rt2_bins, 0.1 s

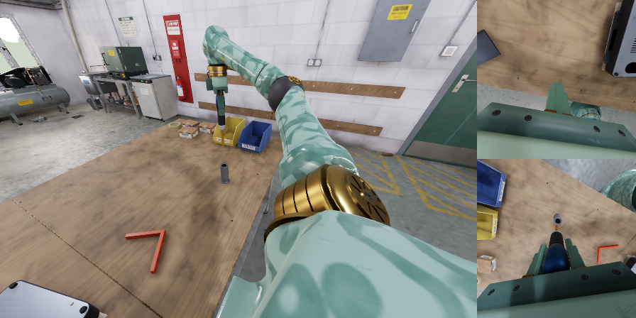R 456 -607 360, -2 0 -100, -61 79 1, 35. L 421 362 219, -1 0 -100, -1 -100 0, 0. Base. Head -65 35. Camera 133 -80 560, 35 -74 -57, -90 -43 0

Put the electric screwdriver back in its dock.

0 128 129 126 128 128 128 255 128 128 128 128 128 128 255 128 128 128 128 128
